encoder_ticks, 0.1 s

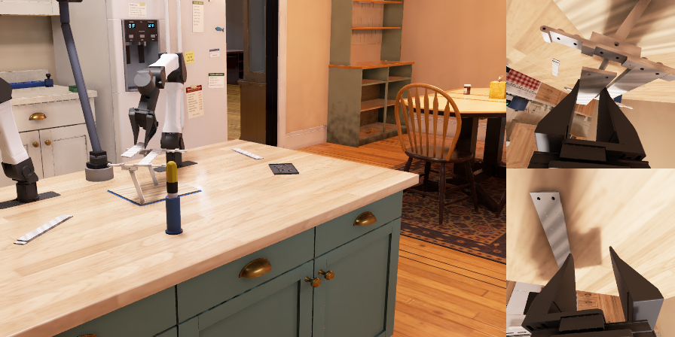R joints -77 13 104 51 79 -31, 148 -627 58, 24 -16 -96, 69 72 5, 52. L joints 54 -14 114 40 86 8, 240 22 160, 32 -55 -77, 76 64 -14, 30. Camera 1772 -1031 548, -67 70 -25, 72 69 0
1175,2191,3234,2629,2944,1690,52,2665,1892,3350,2500,3032,2142,30

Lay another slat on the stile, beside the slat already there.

1146,2256,3180,2627,2985,1739,52,2665,1892,3350,2500,3032,2142,20
